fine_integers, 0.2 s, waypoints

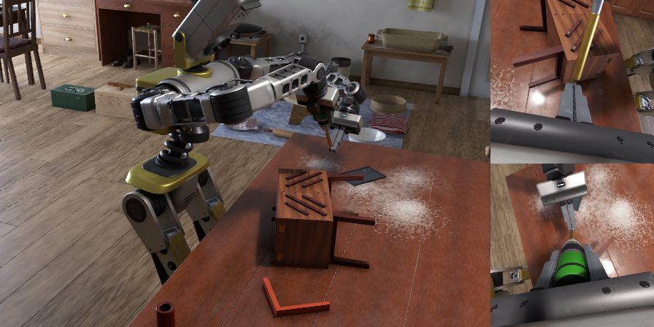R 400 130 321, 0 58 -81, 100 0 0, 37. L 401 231 191, 0 -75 -66, -100 0 0, 2. Base. Camera 987 -1352 885, -45 79 -41, 86 50 2
40034,13017,32145,-18669,-18628,-5995,3659,40078,23105,19090,17201,-17100,7777,155,0,0,0

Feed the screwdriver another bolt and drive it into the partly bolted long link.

40006,13375,31744,-18662,-18613,-6011,0,40089,23131,19078,17200,-17101,7780,0,1,0,0
